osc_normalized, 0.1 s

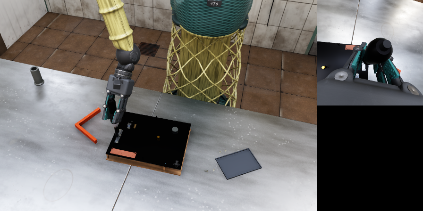R 707 -341 933, 62 -19 -76, -31 -95 -2, 29. Base. Camera 1410 -82 1762, -68 -9 -73, -13 99 0

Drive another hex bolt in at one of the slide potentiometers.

[-0.001, 0.000, -0.004, 0.000, 0.000, 0.000, 1.00, 0.000, 0.000, 0.000]
